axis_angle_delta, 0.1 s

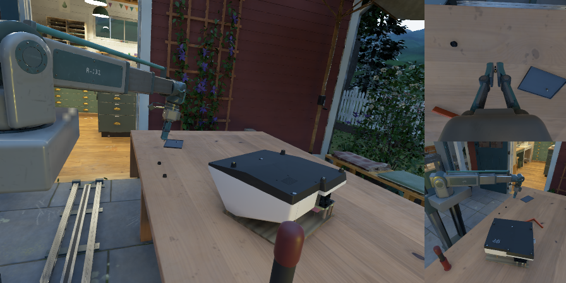R 458 557 852, -20 -1 -98, -9 100 0, 6. Base. Camera 261 -583 1163, 35 90 -26, 94 -33 10

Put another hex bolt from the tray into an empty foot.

position: -1.7 -4.5 0.1; rotation: 0.11 -0.72 0.69 11.6; gripper: 0.6
